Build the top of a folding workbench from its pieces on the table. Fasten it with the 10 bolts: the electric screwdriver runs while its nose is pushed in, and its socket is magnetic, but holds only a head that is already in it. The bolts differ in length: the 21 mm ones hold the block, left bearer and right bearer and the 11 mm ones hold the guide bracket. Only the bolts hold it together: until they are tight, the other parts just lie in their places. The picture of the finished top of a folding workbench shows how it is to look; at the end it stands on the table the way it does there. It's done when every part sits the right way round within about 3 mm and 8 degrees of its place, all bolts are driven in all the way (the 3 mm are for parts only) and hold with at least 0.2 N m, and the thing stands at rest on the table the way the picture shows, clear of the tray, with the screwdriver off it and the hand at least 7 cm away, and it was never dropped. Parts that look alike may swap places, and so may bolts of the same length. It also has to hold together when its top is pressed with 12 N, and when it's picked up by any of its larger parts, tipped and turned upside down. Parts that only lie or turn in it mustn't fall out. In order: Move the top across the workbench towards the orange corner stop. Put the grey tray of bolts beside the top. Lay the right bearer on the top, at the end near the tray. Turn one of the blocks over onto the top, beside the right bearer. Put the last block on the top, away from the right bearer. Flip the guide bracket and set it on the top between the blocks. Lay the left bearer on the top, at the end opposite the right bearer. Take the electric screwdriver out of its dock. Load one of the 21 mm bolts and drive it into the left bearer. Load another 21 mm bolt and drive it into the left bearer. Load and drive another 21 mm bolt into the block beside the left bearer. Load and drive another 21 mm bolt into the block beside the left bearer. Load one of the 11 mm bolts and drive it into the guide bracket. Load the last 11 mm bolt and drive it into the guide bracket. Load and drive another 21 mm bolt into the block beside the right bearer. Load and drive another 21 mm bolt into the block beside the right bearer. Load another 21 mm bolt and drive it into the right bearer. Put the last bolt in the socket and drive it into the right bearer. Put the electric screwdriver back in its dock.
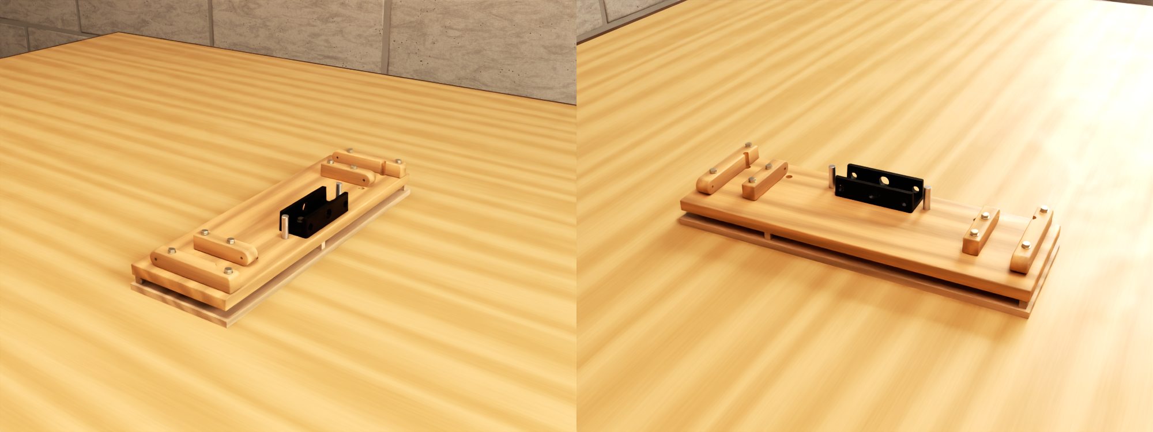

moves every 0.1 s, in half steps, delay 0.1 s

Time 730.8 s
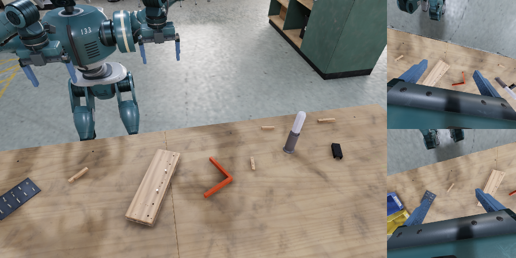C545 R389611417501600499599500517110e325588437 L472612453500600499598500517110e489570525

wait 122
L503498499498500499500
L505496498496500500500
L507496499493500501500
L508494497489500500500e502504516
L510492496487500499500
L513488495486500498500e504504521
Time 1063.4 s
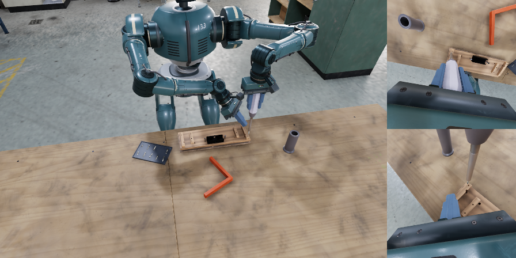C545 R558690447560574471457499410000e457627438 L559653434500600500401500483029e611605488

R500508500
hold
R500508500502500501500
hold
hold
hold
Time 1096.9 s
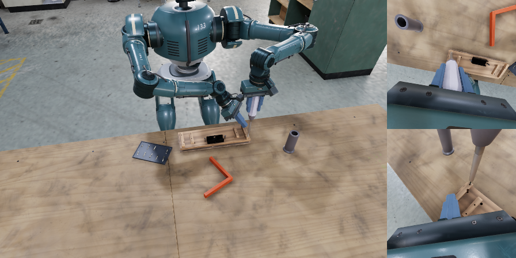C545 R558691447561574471458499409000e457627438 L558655433500600499401500483029e611607487

hold
L501502498
L498504499
L498506499
L500508500
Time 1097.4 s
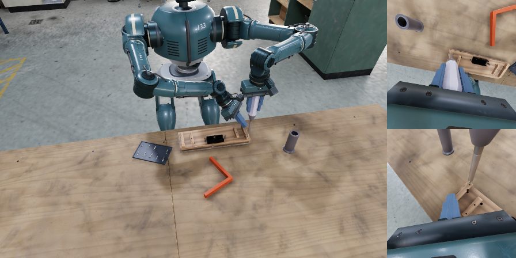C545 R558691447561574471458499409000e457627438 L558655433501600500401500483029e611607487

L500510500
L500510500
hold
hold
hold
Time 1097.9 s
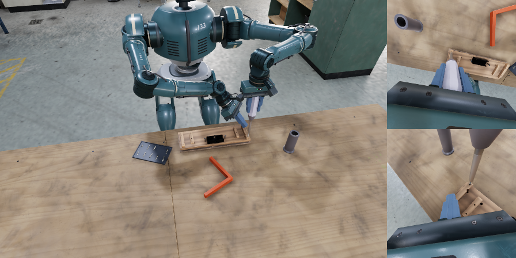C545 R558691447561574471458499409000e457627438 L558656433500600499401500483029e611607487

L502508501
hold
hold
hold
hold
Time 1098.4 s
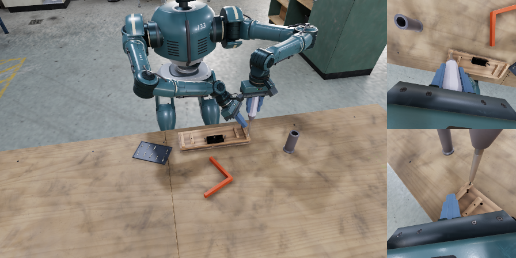C545 R558691447561574471458499409000e457627438 L558656433500600499401500483029e611607487

hold
hold
hold
hold
hold
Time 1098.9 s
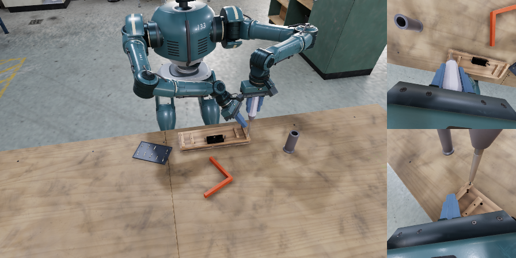C545 R558691447561574471458499409000e457627438 L558656433500600499401500483029e611607487

hold
hold
hold
hold
hold
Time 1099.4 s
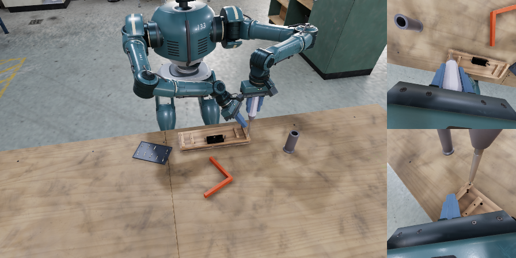C545 R558691447561574471458499409000e457627438 L558656433500600499401500483029e611607487

hold
hold
hold
L501504498
L501502498
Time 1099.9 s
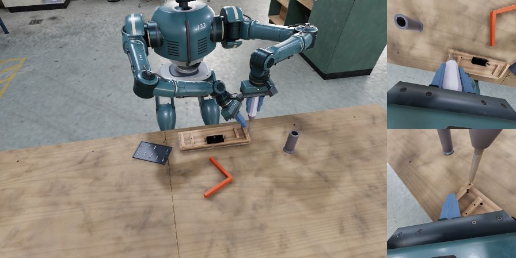C545 R558691447561574471458499409000e457627438 L558656433500600499401500483029e611607487

L502498501
L502496501
L499492502
L499488502
L498486504
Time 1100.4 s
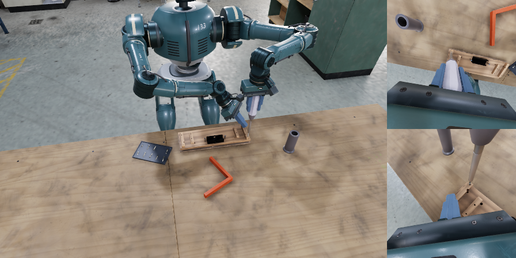C545 R558691447561574471458499409000e457627438 L558654433500600500401500483029e611607487

L499490502
hold
hold
hold
hold
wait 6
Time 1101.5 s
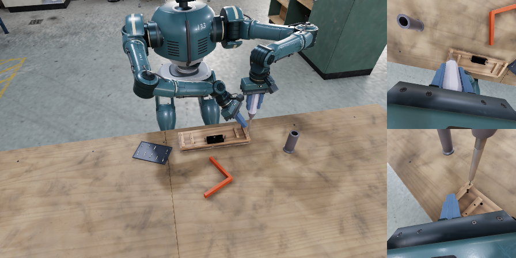C545 R558691447561574471458499409000e457627438 L558653433500600499401500483029e611606487

hold
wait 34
L501502498
L501504498
L502506496
L502506496
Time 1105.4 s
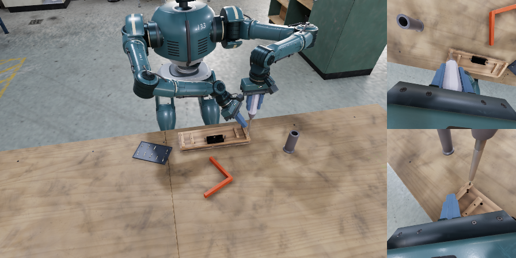C545 R558691447561574471458499409000e457627438 L558654433500600499401500483029e611606487

L501506498
L500506500
L500506500
L503506499
L503508499
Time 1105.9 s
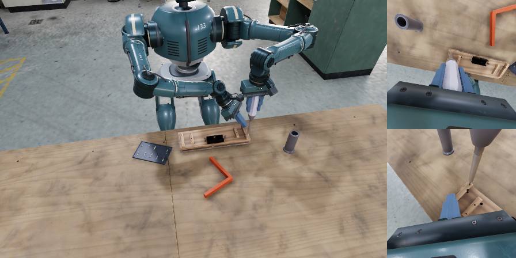C545 R558691447561574471458499409000e457627438 L558655433500600499401500483029e611607487

L501510498
L500510500
L500510500
hold
hold
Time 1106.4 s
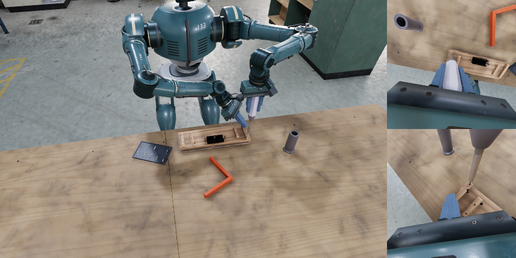C545 R558691447561574471458499409000e457627438 L558656433500600499401500483029e611607487

hold
hold
hold
hold
hold
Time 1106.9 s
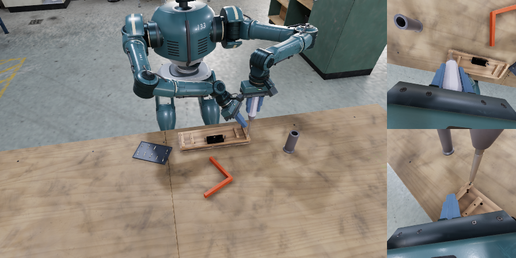C545 R558691447561574471458499409000e457627438 L558656433500600499401500483029e611607487

hold
hold
hold
hold
hold
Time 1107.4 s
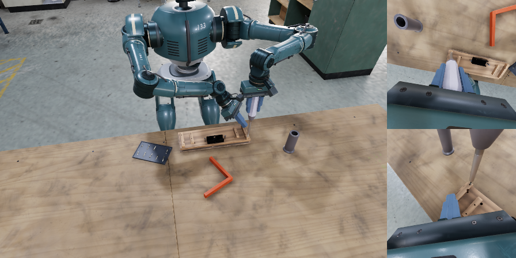C545 R558691447561574471458499409000e457627438 L558656433500600499401500483029e611607487

hold
hold
hold
hold
hold
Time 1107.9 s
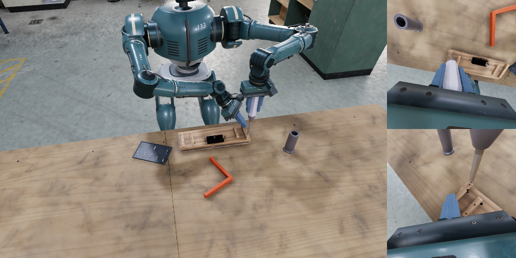C545 R558691447561574471458499409000e457627438 L558656433500600499401500483029e611607487

hold
hold
L502506501
L502502501
L502500501
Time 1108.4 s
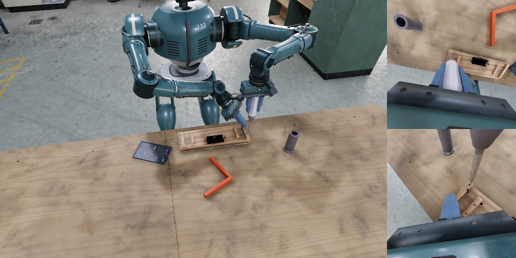C545 R558691447561574471458499409000e457627438 L558656433500600499401500483029e611607487

L502500501
hold
L502504501
L502506501
L502508501
L502510501
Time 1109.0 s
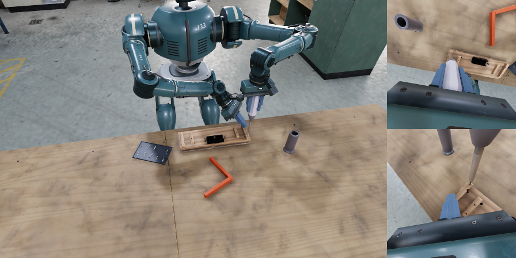C545 R558691447561574471458499409000e457627438 L558656433500600499401500483029e611607487

L502510501
hold
L502508501503500499500
hold
hold
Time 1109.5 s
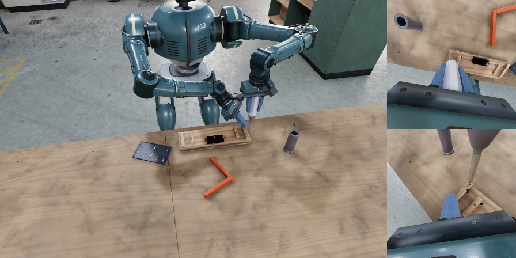C545 R558691447561574471458499409000e457627438 L558656433500600500401500483029e611607487

hold
hold
hold
hold
hold
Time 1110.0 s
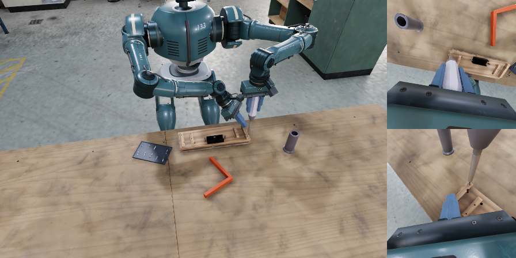C545 R558691447561574471458499409000e457627438 L558656433500600500401500483029e611607487

hold
hold
hold
hold
hold
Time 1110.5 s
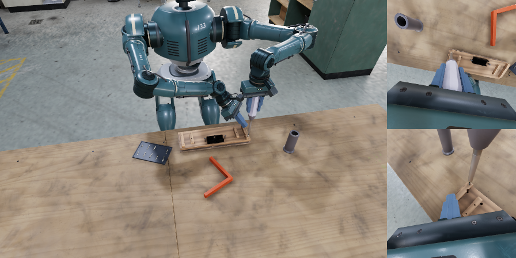C545 R558691447561574471458499409000e457627438 L558656433500600500401500483029e611607487

hold
hold
hold
hold
hold
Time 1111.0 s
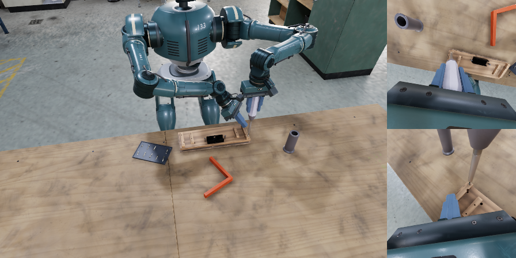C545 R558691447561574471458499409000e457627438 L558656433500600500401500483029e611607487

hold
L500506500
L500502500
L500500500
L499498497
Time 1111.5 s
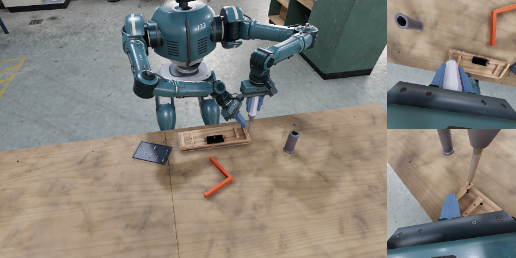C545 R558691447561574471458499409000e457627438 L558656433500600500401500483029e611607487

hold
L498504499
L500506500
hold
L501508498
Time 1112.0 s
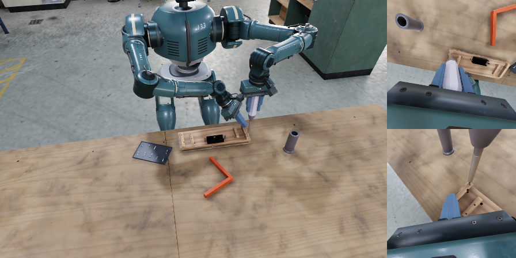C545 R558691447561574471458499409000e457627438 L558656433501600500401501483029e611607487

L501510498
hold
L500508500
hold
hold
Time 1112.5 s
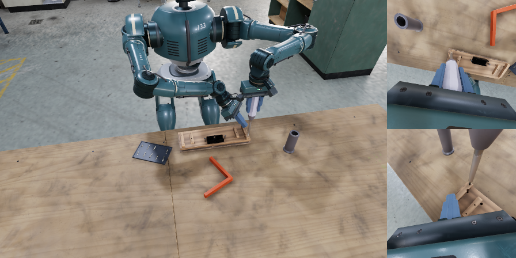C545 R558691447561574471458499409000e457627438 L558657433501600500401501483029e611608487

hold
hold
hold
hold
hold
L501502498
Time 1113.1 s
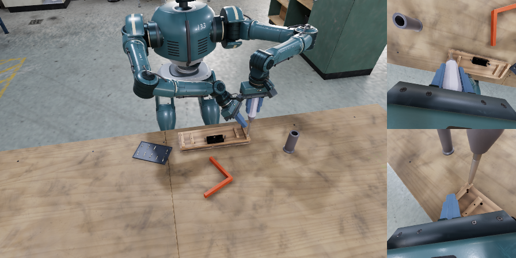C545 R558691447561574471458499409000e457627438 L558657433500600500401500483029e611608487

L501506498
L500510500
L500512500
L500512500
L500510500
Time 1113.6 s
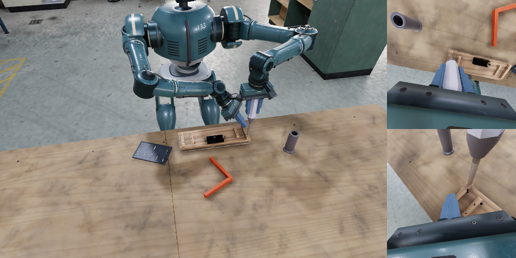C545 R558691447561574471458499409000e457627438 L558659433500600500401500483029e611609487

L500512500
hold
hold
L503508499
L503510499
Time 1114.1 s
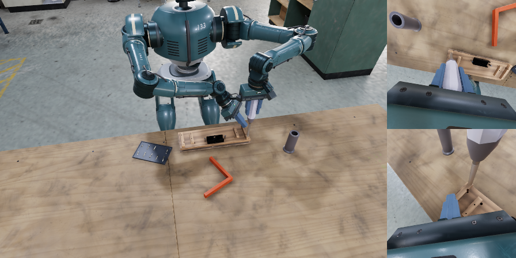C545 R558691447561574471458499409000e457627438 L558660433500600500401500483029e611609487

hold
hold
L503510499
hold
hold
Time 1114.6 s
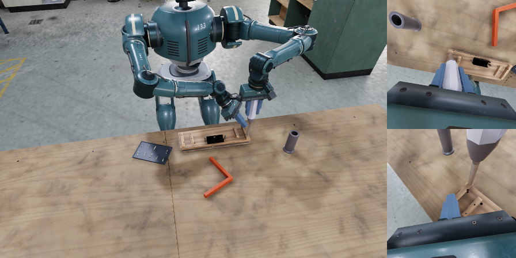C545 R558691447561574471458499409000e457627438 L558660433500600500401500483029e611609487

L503510499
hold
hold
L502510501
hold
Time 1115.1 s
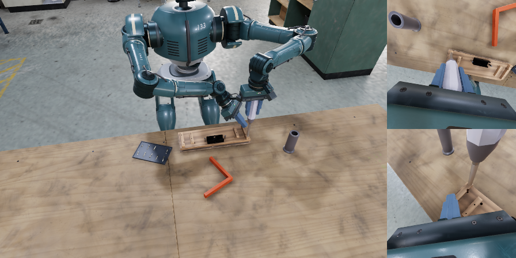C545 R558691447561574471458499409000e457627438 L558660433500600500401500483029e611609487

hold
L503510499
hold
hold
L501510498
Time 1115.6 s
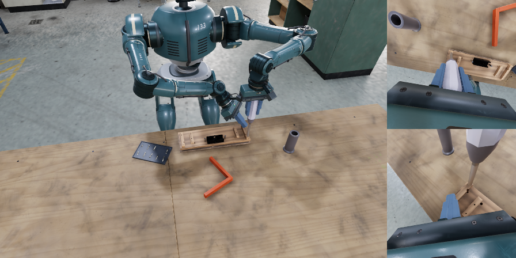C545 R558691447561574471458499409000e457627438 L558660433500600500401500483029e611609487

hold
L503512499
hold
L502510501
hold
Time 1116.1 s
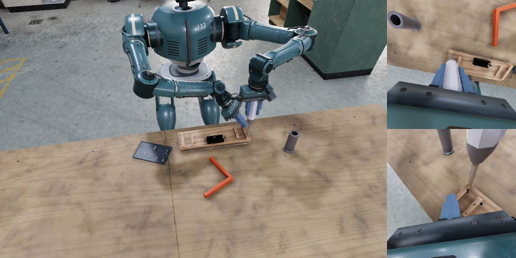C545 R558691447561574471458499409000e457627438 L558661433500600500401500483029e611609487

hold
L503510499
hold
hold
hold
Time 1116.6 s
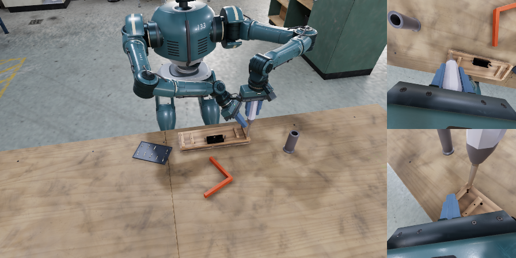C545 R558691447561574471458499409000e457627438 L558661433500600500401500483029e611610487

hold
L503512499
hold
hold
hold
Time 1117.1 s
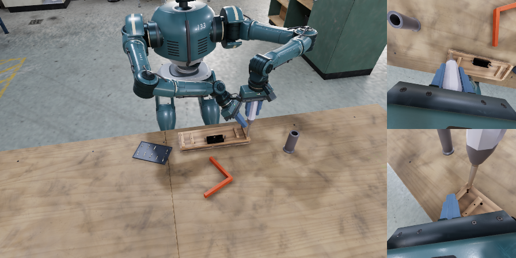C545 R558691447561574471458499409000e457627438 L558661433500600500401500483029e611610487

hold
hold
hold
L502510501
hold
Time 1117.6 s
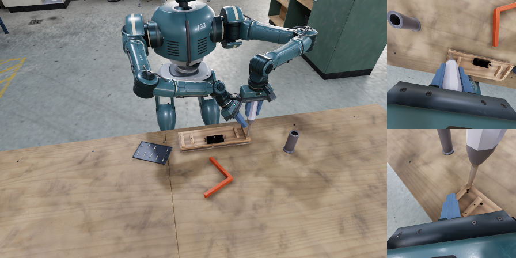C545 R558691447561574471458499409000e457627438 L558661433500600500401500483029e611610487

hold
L503512499
hold
hold
hold
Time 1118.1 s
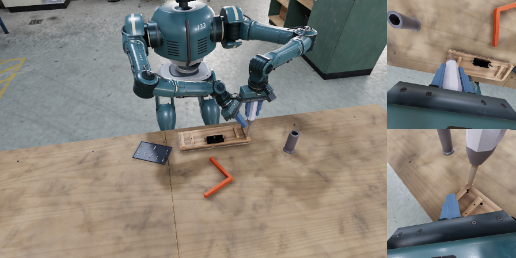C545 R558691447561574471458499409000e457627438 L558661433500600500401500483029e611610487

hold
hold
hold
hold
hold
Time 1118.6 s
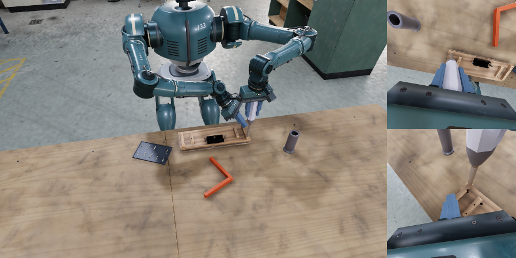C545 R558691447561574471458499409000e457627438 L558661433500600500402500482029e611610487

hold
hold
Le487626490
Re503500499
hold
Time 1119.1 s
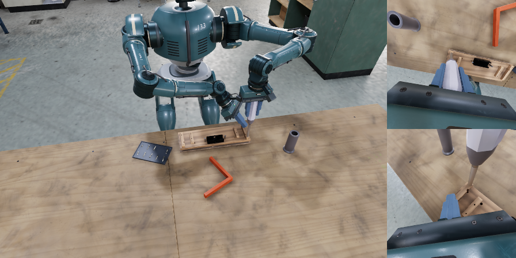C545 R558691447561574471458499409000e457628438 L557662433502600500401502484029e610622485

L504510500
hold
hold
hold
hold
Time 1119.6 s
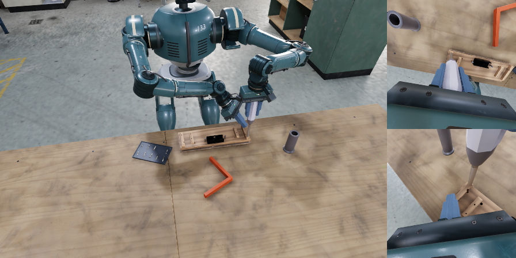C545 R558691447561574471458499409000e457627438 L558662433500600500401500483029e610625485

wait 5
L502508501
L502506501
L503500499e503490503
L503494499
L503488499e503482499
L501478498
L501470498
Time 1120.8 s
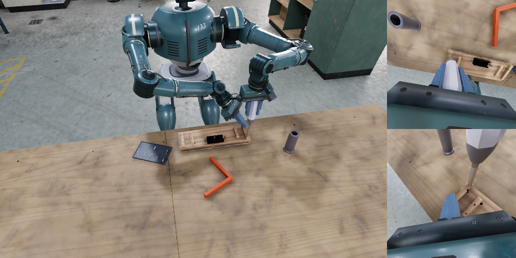C545 R558691447561574471458499409000e457627438 L558660433500600500401500483029e610622485

L500474500e499480497
R498504499 L493486497499500502500
R497496501 L482492490500500504500e496484494
R488484497498496504500 L465494481498500514500
R477472493495492507500 L445490470496500524500
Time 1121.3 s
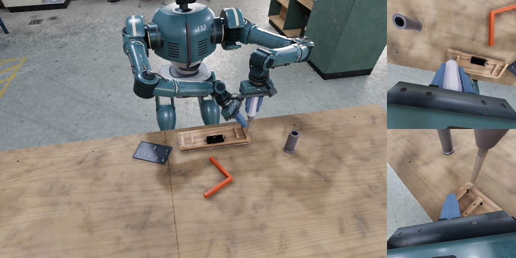C545 R558690447560574471458499409000e457625438 L556655431498600500401498483029e609618483

R459468485491484516500 L427490463493500538500
R443462476488474523514 L416484456492500551500
R425468473484464528506 L419482460489500556500
R409474468482458532506e443408496 L430484464490498554500
R401482467483454534500 L448488474491498546500
